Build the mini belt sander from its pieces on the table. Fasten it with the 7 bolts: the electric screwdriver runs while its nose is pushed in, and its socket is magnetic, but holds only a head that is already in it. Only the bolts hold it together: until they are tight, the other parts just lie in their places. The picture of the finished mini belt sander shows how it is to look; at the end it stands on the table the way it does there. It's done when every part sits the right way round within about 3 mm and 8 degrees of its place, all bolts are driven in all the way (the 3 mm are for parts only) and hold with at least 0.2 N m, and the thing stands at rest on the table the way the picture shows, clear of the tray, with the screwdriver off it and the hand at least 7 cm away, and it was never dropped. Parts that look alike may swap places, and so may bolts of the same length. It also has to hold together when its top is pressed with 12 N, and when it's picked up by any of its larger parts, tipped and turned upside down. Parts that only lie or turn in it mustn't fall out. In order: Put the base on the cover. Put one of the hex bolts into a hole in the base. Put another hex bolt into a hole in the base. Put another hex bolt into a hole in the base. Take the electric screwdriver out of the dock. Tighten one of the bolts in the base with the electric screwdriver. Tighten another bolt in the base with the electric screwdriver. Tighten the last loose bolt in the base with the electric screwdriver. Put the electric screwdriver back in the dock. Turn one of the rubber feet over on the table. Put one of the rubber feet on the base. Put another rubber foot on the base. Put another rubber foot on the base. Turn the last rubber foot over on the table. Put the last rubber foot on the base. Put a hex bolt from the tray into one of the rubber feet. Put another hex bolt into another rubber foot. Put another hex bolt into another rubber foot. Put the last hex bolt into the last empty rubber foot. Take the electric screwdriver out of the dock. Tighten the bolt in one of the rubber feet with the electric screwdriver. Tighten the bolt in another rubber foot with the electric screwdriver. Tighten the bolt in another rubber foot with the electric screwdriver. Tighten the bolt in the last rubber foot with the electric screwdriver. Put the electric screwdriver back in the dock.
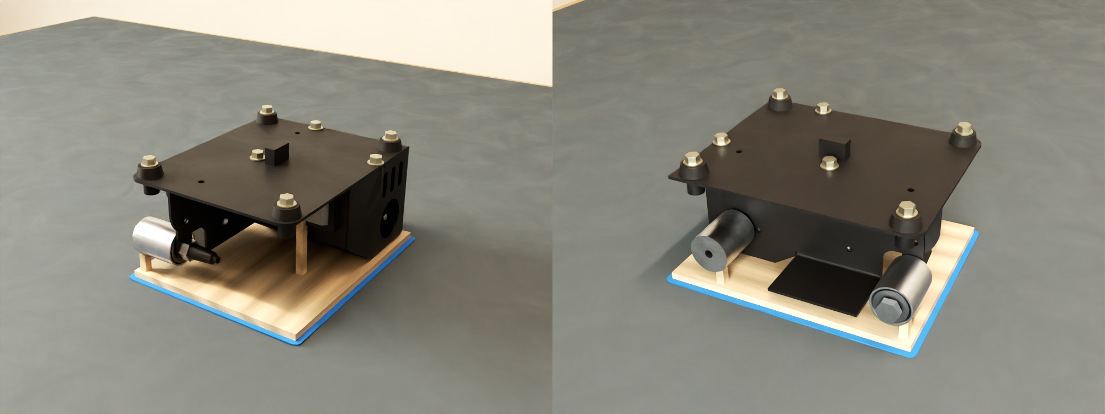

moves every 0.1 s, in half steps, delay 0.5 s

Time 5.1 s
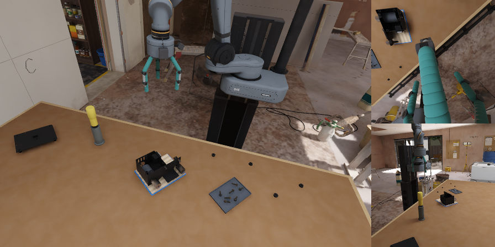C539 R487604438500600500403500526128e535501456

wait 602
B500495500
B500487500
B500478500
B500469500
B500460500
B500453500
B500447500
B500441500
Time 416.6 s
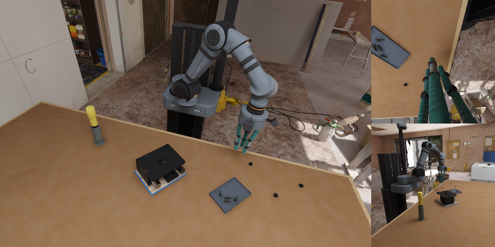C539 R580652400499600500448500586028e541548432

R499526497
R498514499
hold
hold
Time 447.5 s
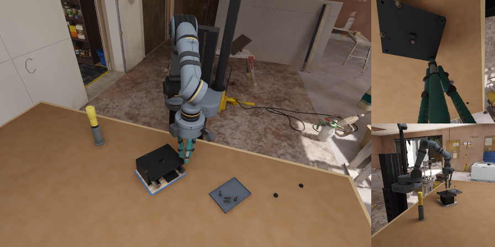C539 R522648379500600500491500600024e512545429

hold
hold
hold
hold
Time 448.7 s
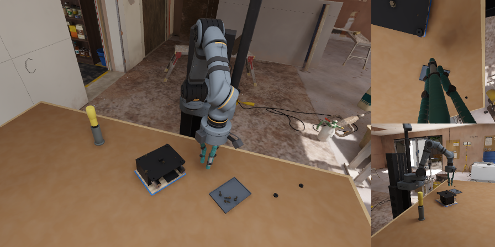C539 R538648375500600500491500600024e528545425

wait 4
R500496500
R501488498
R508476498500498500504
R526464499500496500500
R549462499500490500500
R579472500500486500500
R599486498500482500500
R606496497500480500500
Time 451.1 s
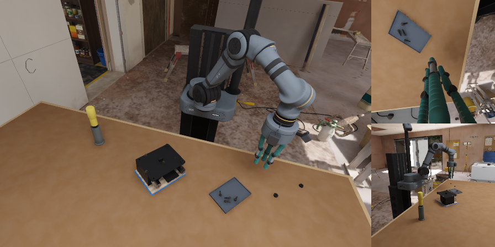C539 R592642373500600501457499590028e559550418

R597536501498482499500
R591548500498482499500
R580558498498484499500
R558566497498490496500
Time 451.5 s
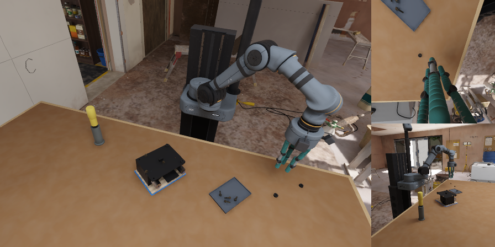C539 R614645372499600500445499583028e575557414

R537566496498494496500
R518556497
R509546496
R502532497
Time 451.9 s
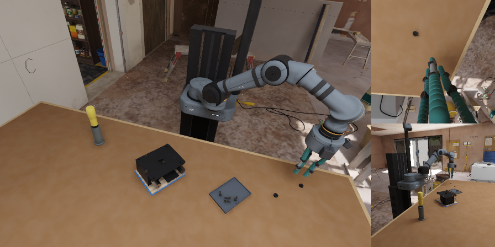C539 R635653373499600501434499575028e592568411

R499520497
hold
R500502500500498500500
hold
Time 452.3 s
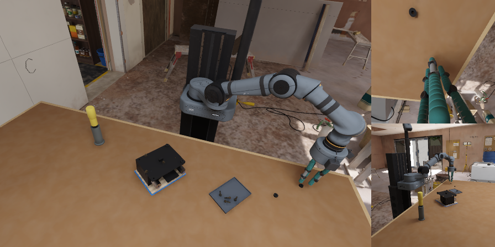C539 R644666373500600500430500571028e601577409

hold
hold
hold
hold
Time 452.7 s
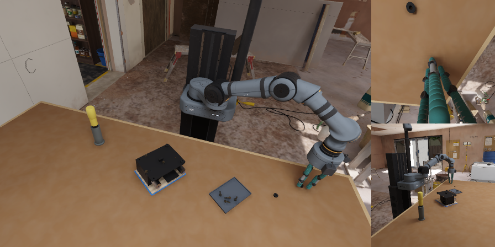C539 R644671372500600500430500571028e601580408

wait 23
R498504499
R497508501
R499510502
R500508500
R500506500
R500504500
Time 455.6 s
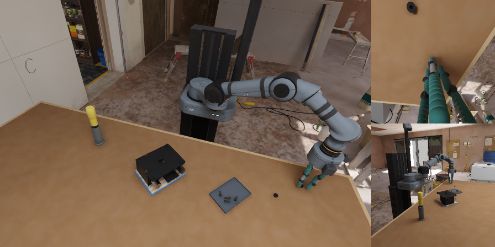C539 R644672372500600500429500571028e601580408

hold
R500500500500500500486
hold
hold
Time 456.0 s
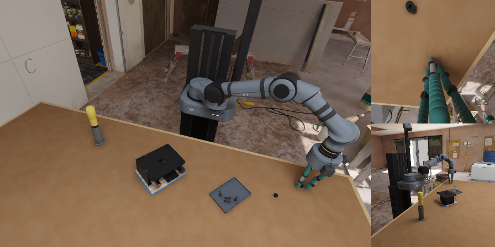C539 R644673372500600500429500571028e601580408

hold
hold
hold
hold
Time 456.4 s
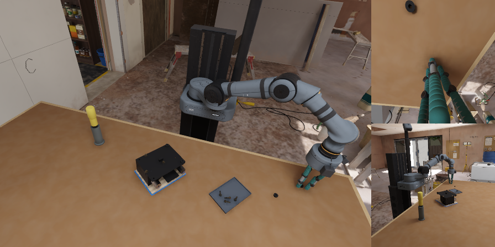C539 R644674372500600500429500571020e601580408

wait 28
R500492500
R497480501
R493458500
R487438499502502501500
R462430501502506501500
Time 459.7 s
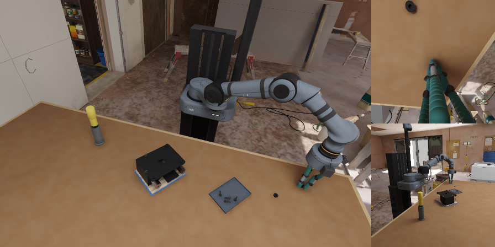C539 R644673372500600500429500571016e601580408

R433434503500512500500
R407444504500516500500
R396454507502518501500
R396464507502518501500
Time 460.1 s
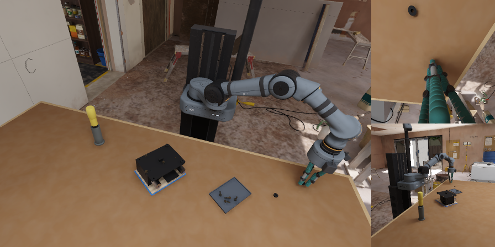C539 R643667372500600500429500571016e600578408

R395472506502518501500
R393478505502518501500
R393482505502520501500
R393484505503520502500
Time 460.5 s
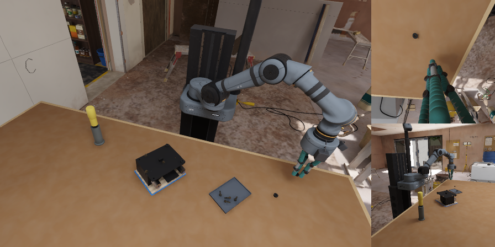C539 R628654373501600499436501577016e588565411

R391484504503518502500
R391484504502518501500e423480517
R390486505501520503500
R390488505501520503500
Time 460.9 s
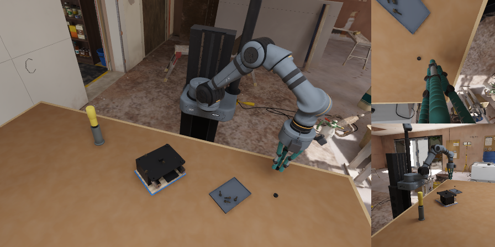C539 R603648374501600499449501586016e566552416

R392490506502518501500
R392492506502518501500
R390494505502520501500
R393494505502518501500
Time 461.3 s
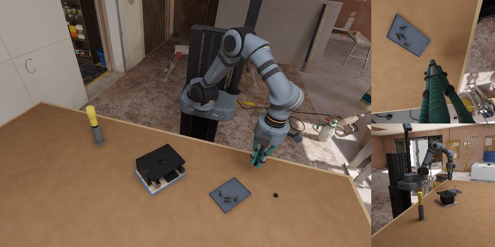C539 R579644376501600500461501592016e549547421

R392494506502518501500
R391496508501520503500
R389498507501520503500
R393498505502518501500
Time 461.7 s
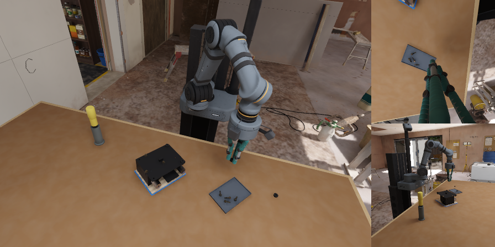C539 R559642377501600500473501596016e539545426

R390500505500518500500
R390500505499518502500
R393498505501518503500
R392500502501520503500
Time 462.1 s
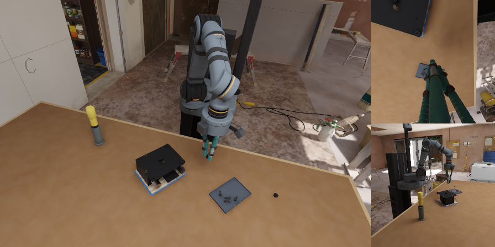C539 R533641379501600500488500599016e524543432

R390506502500520500500
R389508504500520500500
R390508502499518502500
R400514501499516502500e445514491
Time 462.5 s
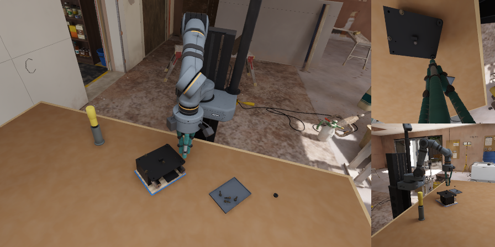C539 R512641380501600500500500600016e517543433

R410524503499516502500
R433534503499512502500
R460540502499508502500
R483534502
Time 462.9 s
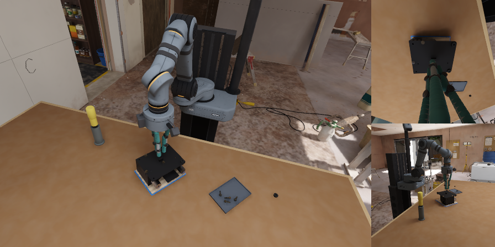C539 R488642381502600501515499599016e506545432

R495524501
R500512500
hold
hold
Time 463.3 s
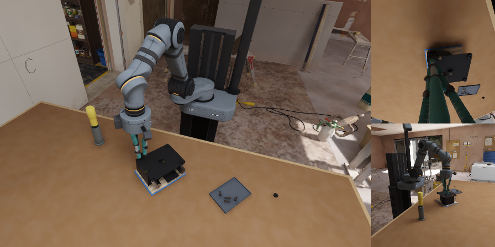C539 R471649382501600500525499597016e494549428

hold
hold
hold
hold
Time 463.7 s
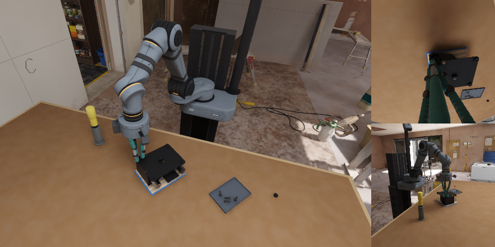C539 R470653382501600500526500597016e493550427

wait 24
R500502500
R503506499
R503508499
R501506498
R500504500
R500502500
hold
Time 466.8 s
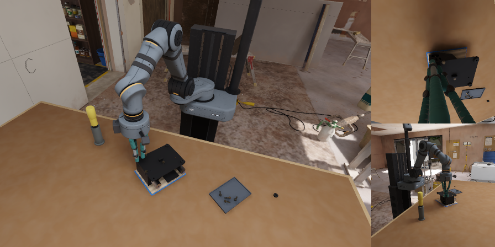C539 R470653382501600500526500597016e493550427

hold
hold
hold
hold
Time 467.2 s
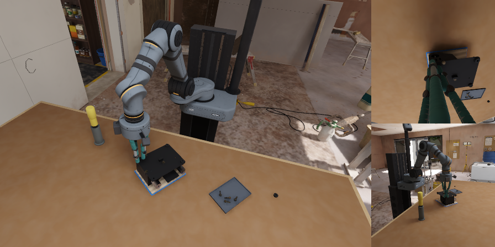C539 R470654382501600500525500597016e493550427

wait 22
R500502500500500500508
hold
hold
hold
hold
hold
hold
hold
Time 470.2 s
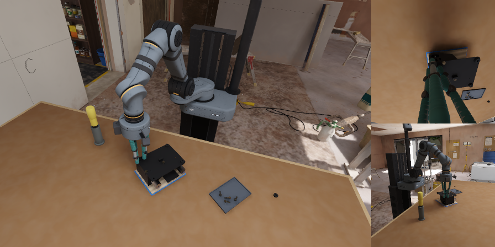C539 R470654382501600500526500597024e493550427

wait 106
R500498500
R500488500
R505476499500498500505
R524462495500494504500
R549456492499490506500
R579462488499486509500
R595476484498482511500
R602488484499478513500
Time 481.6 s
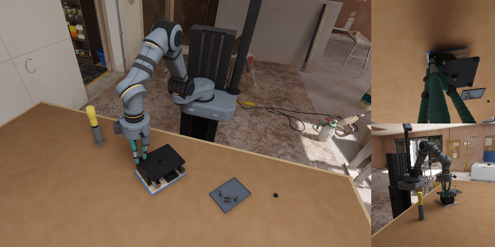C539 R470653382501600500526500597024e493549427

R601494485499478513500
R600496487500478512500
R600498487500478512500
R600500487500480512500
